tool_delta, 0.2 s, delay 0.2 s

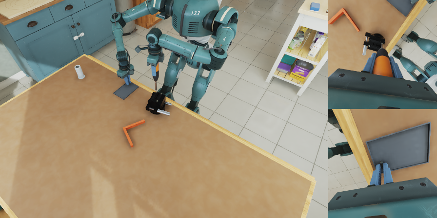R -240 998 1058, 5 100 -4, -63 0 -78, 8. L -43 750 882, 0 100 0, 30 0 95, 35. Base. Camera 1019, 0 77 64, 100 0 0

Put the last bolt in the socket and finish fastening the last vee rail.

R501500505500500500501 L500500499500500500490 B500500500
